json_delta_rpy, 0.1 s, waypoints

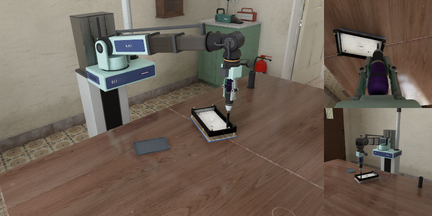R 747 168 196, 0 0 -100, 99 -17 0, 32. Base. Camera 1396 -670 658, -72 53 -44, 61 79 -5

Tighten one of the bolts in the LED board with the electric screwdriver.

{"arm": {"position": {"x": 0.1, "y": 0.0, "z": 0.0}, "rotation": {"roll": 0.6, "pitch": -0.1, "yaw": 0.3}, "grip": 0.24}, "base": {"forward": 0.0, "left": -0.1, "turn_left": 0.0}}
